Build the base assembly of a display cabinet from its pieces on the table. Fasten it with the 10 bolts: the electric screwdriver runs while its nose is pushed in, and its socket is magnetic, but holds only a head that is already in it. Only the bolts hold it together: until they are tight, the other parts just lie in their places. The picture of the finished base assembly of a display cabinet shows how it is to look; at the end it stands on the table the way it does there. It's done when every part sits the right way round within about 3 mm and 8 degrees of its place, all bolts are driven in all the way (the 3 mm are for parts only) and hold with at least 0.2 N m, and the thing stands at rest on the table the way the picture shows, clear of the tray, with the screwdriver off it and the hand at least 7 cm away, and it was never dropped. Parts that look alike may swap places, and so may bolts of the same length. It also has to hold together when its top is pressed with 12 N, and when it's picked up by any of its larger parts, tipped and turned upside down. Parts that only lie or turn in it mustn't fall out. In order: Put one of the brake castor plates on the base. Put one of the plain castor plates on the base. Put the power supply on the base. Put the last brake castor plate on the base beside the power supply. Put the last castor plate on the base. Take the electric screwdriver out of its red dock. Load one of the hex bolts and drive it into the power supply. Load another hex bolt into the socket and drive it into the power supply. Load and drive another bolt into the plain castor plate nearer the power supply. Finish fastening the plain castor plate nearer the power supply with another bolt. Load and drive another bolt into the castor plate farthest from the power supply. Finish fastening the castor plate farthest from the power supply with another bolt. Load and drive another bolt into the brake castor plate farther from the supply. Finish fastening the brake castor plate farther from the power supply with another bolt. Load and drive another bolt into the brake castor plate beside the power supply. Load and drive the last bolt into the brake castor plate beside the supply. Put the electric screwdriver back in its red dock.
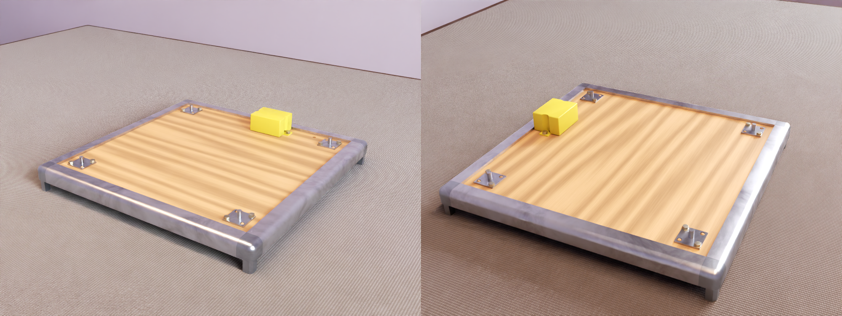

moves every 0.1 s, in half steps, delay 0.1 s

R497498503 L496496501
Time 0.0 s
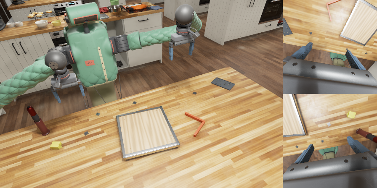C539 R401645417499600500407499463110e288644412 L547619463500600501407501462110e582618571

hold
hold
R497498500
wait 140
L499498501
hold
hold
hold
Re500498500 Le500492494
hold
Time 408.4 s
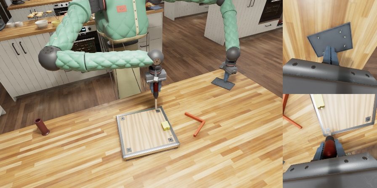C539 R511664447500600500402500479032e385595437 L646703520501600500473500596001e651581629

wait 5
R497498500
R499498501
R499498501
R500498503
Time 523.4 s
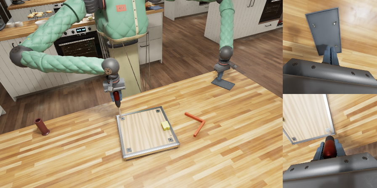C539 R456664433499600500402499479032e332601461 L636702525501600501408501460001e651578631

hold
hold
hold
hold
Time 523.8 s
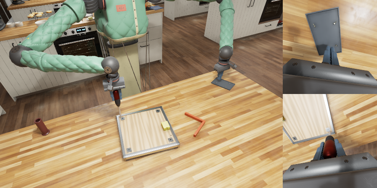C539 R456664433499600500402499479032e332601461 L636702525501600501408501460001e651578631

hold
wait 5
R497494500
R497476500 L499484501
R500454503 L494472500
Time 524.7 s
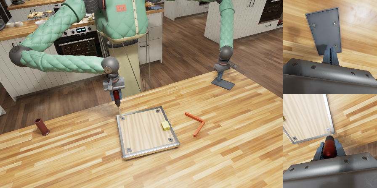C539 R455663433499600500402499479032e332601461 L636702525501600501408501460001e651577631

R520438512500502500500 L472462488501498501500
R543436522500504500500 L443462472504494507500
R569444531500512500500 L422470456510488513500e504516438
R581458533500518500500 L411482447514480520500
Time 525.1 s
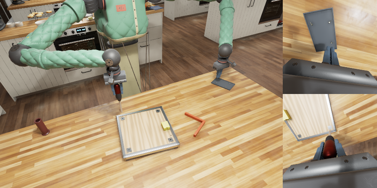C539 R462652436499600500402499482032e339599455 L628695521497600503410499457001e651578626

R586472534500524500500 L406486446519474529500
R587476539500528500500 L402486447523472533500
R585476540499530499500 L404484448526472533500e495536405
R585478543499532499500 L402484447528472535500
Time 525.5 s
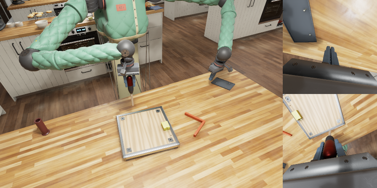C539 R481646444499600500400499500032e358604448 L609693509475596515421489440001e651584610

R584480541500532500500 L405484447529474536500
R584478541500532500500e601516475 L405486450532478536500
R585480540500532500500e600486468 L406488448532480536500
R588480537499532499500e601480470 L405486447530482535500
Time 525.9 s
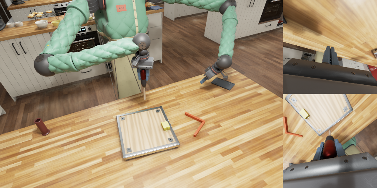C539 R499643452499600500403499524032e378606442 L589690498448581528436486424001e648593592

R590478536500530497500e602476471 L405488450532484533500
R588480537501530499500e602470474 L405488453533486535500e461556407
R588476534500532500500 L406484451533490535500
R586476534500532500500e603476490 L409480448533492535500
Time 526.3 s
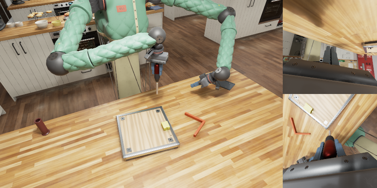C539 R516640459499600501410499543032e393602438 L572689488429560537447490416001e643601579

R583480537499528499500e598464489 L413482447532494530500
R584480536499526499500 L418484449528496526500
R583488537500520500500 L434486458519498520500
R576494536501514499500 L455488471512498513500
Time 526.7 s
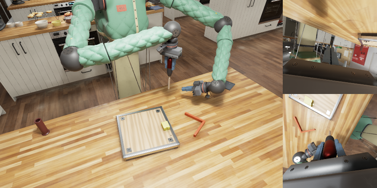C539 R537636467499600500422499563032e419596437 L552685476416530545452499412001e631614561

R553508527 L475492485
R524520513499502499500 L489496497501500501500
R504516504
hold
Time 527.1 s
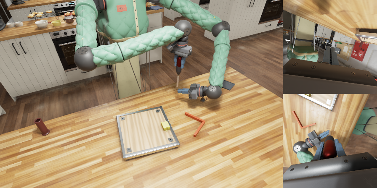C539 R547639471499600500425499566032e427598438 L548684473415525546453500412001e629616558

R497498500
hold
hold
hold
